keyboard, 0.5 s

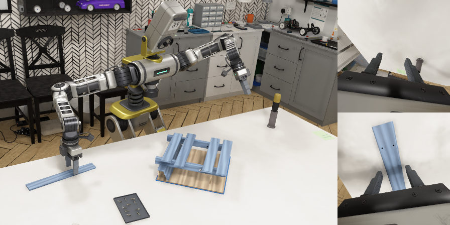R -347 915 1334, 0 100 1, 63 0 -78, 59. L 458 690 1782, 42 84 -34, 3 37 93, 58. Base. Camera 944, 3 42 90, 100 -7 0

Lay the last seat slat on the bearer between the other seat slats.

R> f13 z3
